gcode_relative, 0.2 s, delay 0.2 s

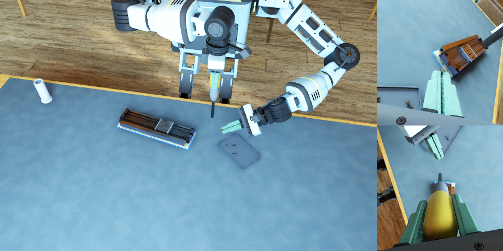R 464 89 321, 0 -1 -100, 100 7 0, 34. L 467 140 91, 25 -87 -44, -81 -43 39, 2. Base. Camera 1236 161 1013, -63 -13 -76, -19 98 -1

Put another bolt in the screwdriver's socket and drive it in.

T1 G91 G1 X0.0 Y0.0 Z0.0 A0.0 B0.0 C0.0 S0.4
T2 G91 G1 X-1.9 Y-10.9 Z7.0 A-2.8 B-9.1 C-2.0 S0.5
